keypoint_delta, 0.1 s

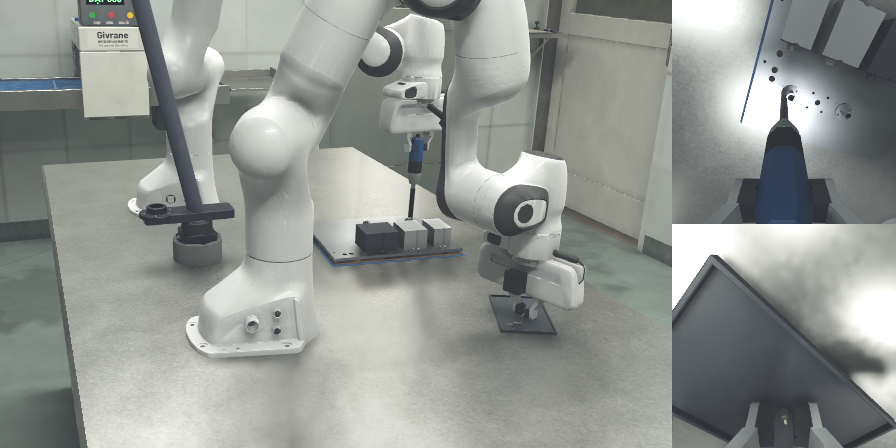R 357 575 1254, 0 100 0, 66 0 -75, 11. L 195 387 1705, -1 100 -5, -80 -4 -59, 30. Camera 591, 1 32 95, 100 -3 0

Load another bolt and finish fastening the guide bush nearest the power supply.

R494501495499500499499500499 L499504500525501518476498482
